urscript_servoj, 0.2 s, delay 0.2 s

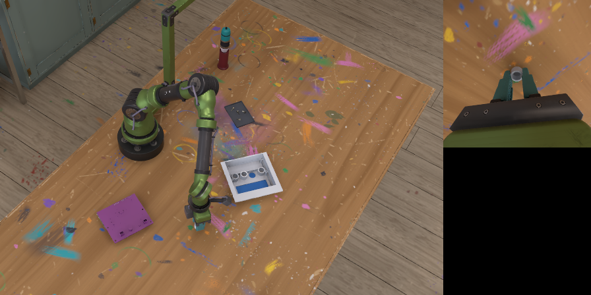R joints -18 46 -55 107 31 62 50, 377 -163 31, 0 0 -100, 80 -60 0, 24. Camera 841 -889 1657, -29 51 -81, 83 56 6
servoj([-0.3090, 0.8020, -0.9556, 1.8692, 0.5365, 1.0852, 0.8760])
rq_move(190)

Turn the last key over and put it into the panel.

servoj([-0.4362, 0.7099, -1.0380, 1.8697, 0.4143, 1.1752, 0.9674])
rq_move(203)
